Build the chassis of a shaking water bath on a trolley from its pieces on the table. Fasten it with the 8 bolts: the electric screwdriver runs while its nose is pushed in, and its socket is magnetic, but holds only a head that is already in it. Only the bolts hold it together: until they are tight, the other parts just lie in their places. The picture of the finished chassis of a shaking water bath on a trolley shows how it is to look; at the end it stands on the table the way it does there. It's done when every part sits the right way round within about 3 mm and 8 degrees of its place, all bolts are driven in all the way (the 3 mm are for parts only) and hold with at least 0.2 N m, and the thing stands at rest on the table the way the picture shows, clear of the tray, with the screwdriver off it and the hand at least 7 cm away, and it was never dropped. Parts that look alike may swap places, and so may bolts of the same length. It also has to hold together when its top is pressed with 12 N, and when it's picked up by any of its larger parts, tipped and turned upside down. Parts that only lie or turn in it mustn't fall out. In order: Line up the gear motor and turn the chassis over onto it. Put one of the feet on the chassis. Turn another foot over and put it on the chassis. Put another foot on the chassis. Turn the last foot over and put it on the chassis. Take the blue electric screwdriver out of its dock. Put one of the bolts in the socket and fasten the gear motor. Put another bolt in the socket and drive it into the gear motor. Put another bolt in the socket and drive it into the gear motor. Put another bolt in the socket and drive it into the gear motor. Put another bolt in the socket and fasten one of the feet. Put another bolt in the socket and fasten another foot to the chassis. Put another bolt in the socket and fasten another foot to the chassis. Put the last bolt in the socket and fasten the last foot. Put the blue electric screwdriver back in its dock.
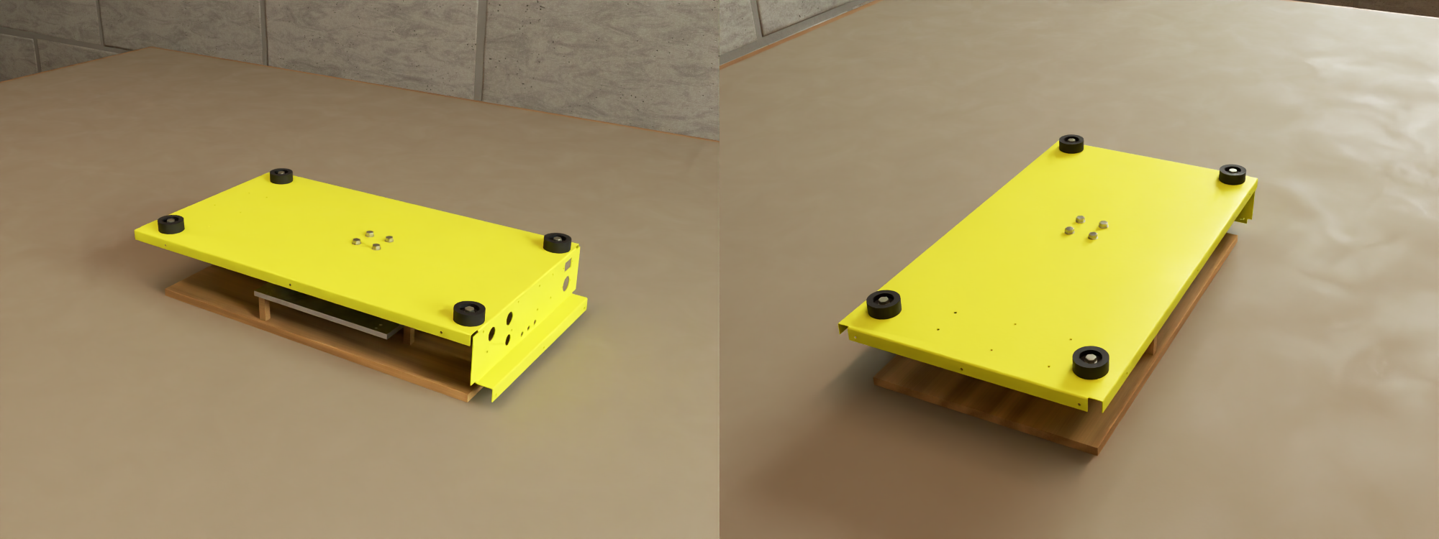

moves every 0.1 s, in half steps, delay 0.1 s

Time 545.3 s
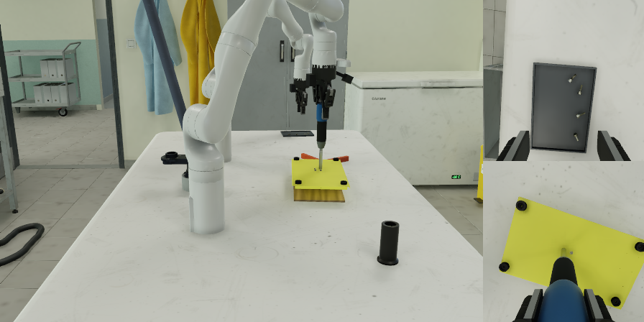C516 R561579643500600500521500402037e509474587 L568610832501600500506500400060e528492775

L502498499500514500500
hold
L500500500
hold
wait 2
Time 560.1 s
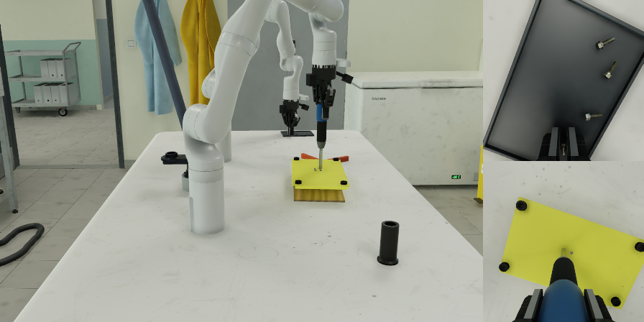C516 R561579643500600500521500402037e509474587 L555634828502600500545499411006e531497778

hold
L499502498
hold
hold
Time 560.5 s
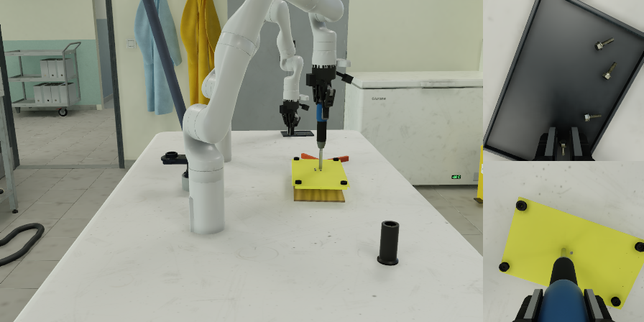C516 R561579643500600500521500402037e509474587 L555634828502600500545499411011e531497778

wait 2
L500498500
L498494501500500500496
L498486501500500500497
L495482498e498488488
L488482495
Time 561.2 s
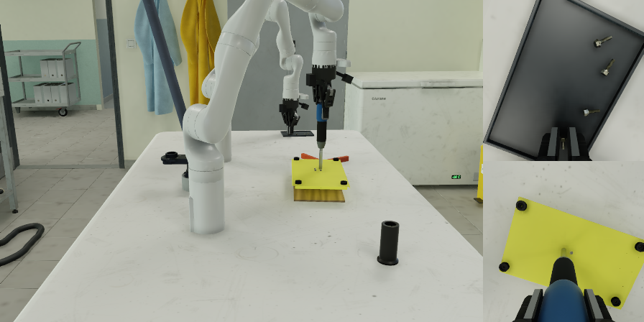C516 R561579643500600500521500402037e509474587 L554632827502600500545499411006e530496777

L482486491
L480490492
L485498492
L493502495
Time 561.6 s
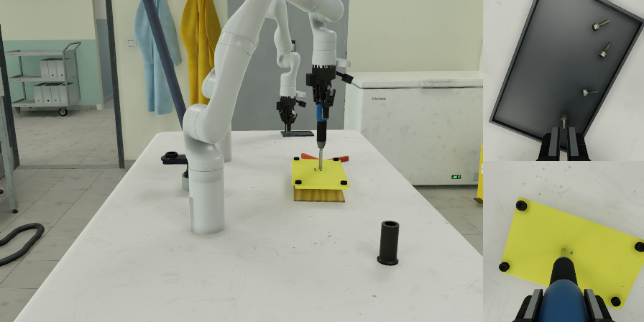C516 R561579643500600500521500402037e509474587 L551630826502600500545499411006e528493775

L495506496
L497504499
hold
hold
hold
